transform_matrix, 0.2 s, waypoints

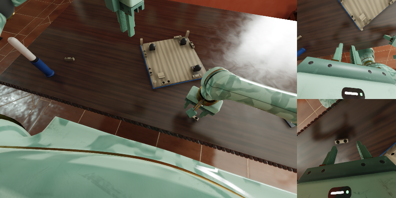R 379 -109 813, 0 1 -100, 28 96 1, 62. L 482 193 1047, 0 0 -100, -42 -91 0, 24. Base. Camera 138 18 1320, 42 13 -90, 29 -96 0
right matrix: -0.959 0.282 0.004 0.379 0.282 0.959 0.013 -0.109 -0.001 0.014 -1.000 0.813; gripper: 0.062
left matrix: 0.906 -0.423 -0.001 0.482 -0.423 -0.906 0.003 0.193 -0.002 -0.002 -1.000 1.047; gripper: 0.024
base: 0.000 0.000 0.000

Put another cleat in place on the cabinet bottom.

right matrix: -0.940 0.341 -0.004 0.369 0.341 0.940 0.010 -0.121 0.007 0.008 -1.000 0.811
left matrix: 0.906 -0.423 -0.002 0.482 -0.423 -0.906 0.003 0.194 -0.003 -0.002 -1.000 1.047
